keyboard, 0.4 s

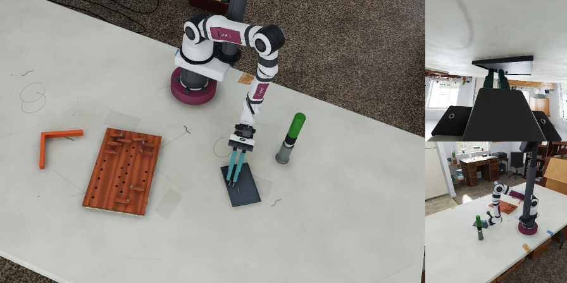R 197 1238 728, -20 56 -80, 97 0 -25, 10. Camera 1255, 9 82 57, 99 -11 0

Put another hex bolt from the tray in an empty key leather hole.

> x10
